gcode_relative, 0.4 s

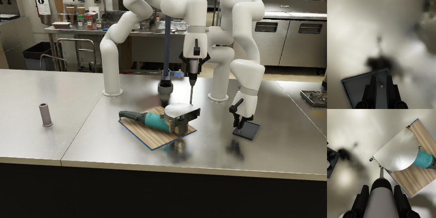R 412 136 306, 18 1 -98, 0 -100 -1, 38. L 451 366 59, 15 -15 -98, -71 -70 0, 15. Camera 1468 48 674, -88 -3 -48, -5 100 3

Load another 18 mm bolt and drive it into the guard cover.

T1 G91 G1 X-0.7 Y-0.4 Z4.2 A0.0 B0.0 C0.0 S0.0
